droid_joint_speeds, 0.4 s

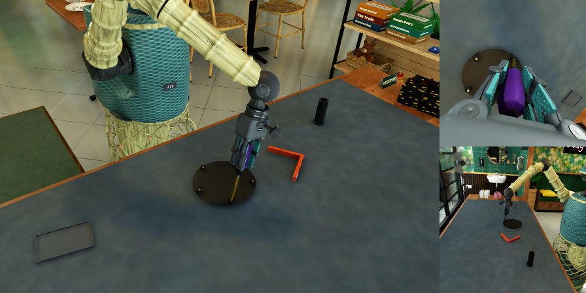R joints 141 5 29 91 -42 -65 -140, 794 -88 148, 5 -28 -96, 3 -96 28, 28. Torso joints 429. Camera 1401 -633 830, -63 48 -61, 58 81 3

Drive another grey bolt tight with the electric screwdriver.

[0.03, -0.32, -0.08, 0.01, -0.12, -0.07, 0.20, 1.00, 0.000]
